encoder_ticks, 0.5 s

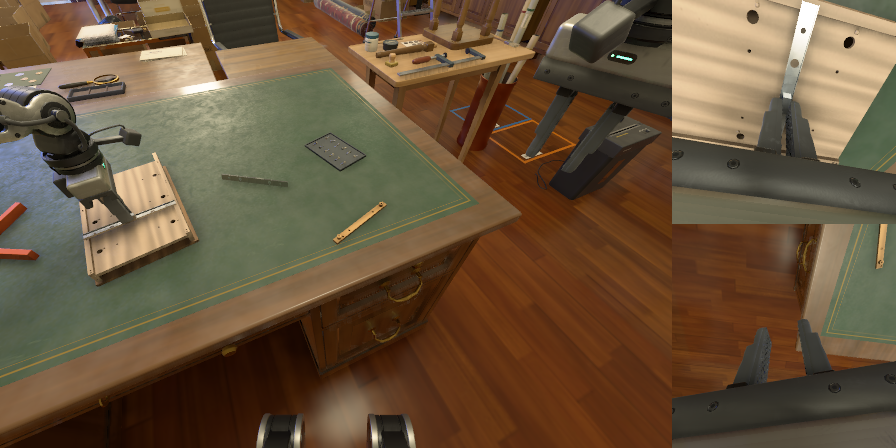R joints 134 56 -119 111 -65 90 -86, 389 -255 266, 0 -1 -100, 70 71 0, 30. L joints 100 58 -122 77 -79 70 -41, 483 416 55, -1 0 -100, -83 -56 1, 7. Torso joints 351. Base. Head 0 50. Camera 117 0 460, 64 0 -77, 0 -100 0
3576,2685,692,3313,1306,3077,1068,30,3187,2710,660,2923,1152,2840,1582,7,351,0,0,2048,2049,2616

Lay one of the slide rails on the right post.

3576,2685,692,3313,1306,3077,1067,30,3185,2705,659,2920,1151,2843,1585,20,351,0,0,2048,2049,2615
